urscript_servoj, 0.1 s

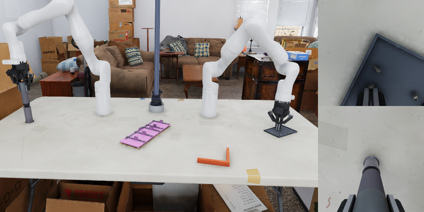R joints -27 32 61 99 -30 67 90, 229 -725 208, 0 1 -100, -11 -99 -1, 38. L joints -23 49 55 116 -58 47 -35, 272 674 28, 0 0 -100, 54 84 0, 2. Camera 1581 91 585, -94 -4 -33, -5 100 0
servoj([-0.4710, 0.5533, 1.0682, 1.7328, -0.5194, 1.1759, 1.5778]) # right
rq_move(142) # right
servoj([-0.3989, 0.8628, 0.9535, 2.0316, -1.0119, 0.8158, -0.6028]) # left
rq_move(250) # left

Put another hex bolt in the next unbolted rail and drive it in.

servoj([-0.4660, 0.5425, 1.0747, 1.7188, -0.5071, 1.1948, 1.5674]) # right
rq_move(170) # right
servoj([-0.3804, 0.8547, 0.9883, 2.0274, -0.9980, 0.8455, -0.6101]) # left
rq_move(255) # left
